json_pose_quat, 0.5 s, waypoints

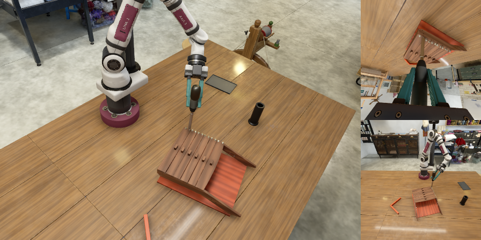R 314 97 209, 48 -58 -66, 77 64 -2, 29. Camera 682 -484 829, -41 56 -72, 75 65 8
{"arm": {"position": [0.314, 0.097, 0.209], "rotation": [0.372, 0.382, 0.826, -0.181], "gripper": 0.029}}

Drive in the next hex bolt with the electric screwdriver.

{"arm": {"position": [0.318, 0.091, 0.207], "rotation": [0.354, 0.387, 0.835, -0.166], "gripper": 0.000}}
